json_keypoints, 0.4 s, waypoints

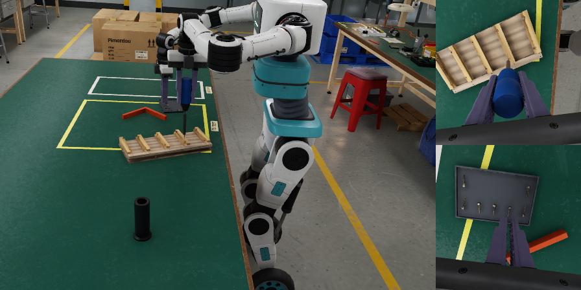R 495 -195 47, 0 1 -100, -27 96 1, 6. L 382 176 201, 0 -1 -100, -98 -17 0, 35. Base. Camera 314 1519 724, -4 -89 -46, -100 0 7
{"right": {"points": [495.1, -195.5, 167.5, 498.6, -207.1, 47.4, 491.5, -181.9, 47.6]}, "left": {"points": [381.7, 176.9, 320.9, 354.7, 171.4, 200.9, 409.2, 181.0, 201.0]}, "base": [0.0, 0.0, 0.000]}

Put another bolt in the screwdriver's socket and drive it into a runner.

{"right": {"points": [495.0, -195.5, 167.5, 498.7, -208.1, 47.4, 491.2, -181.1, 47.7]}, "left": {"points": [380.7, 176.9, 318.4, 371.0, 174.5, 198.4, 390.9, 178.0, 198.5]}, "base": [-0.1, 0.0, 0.000]}
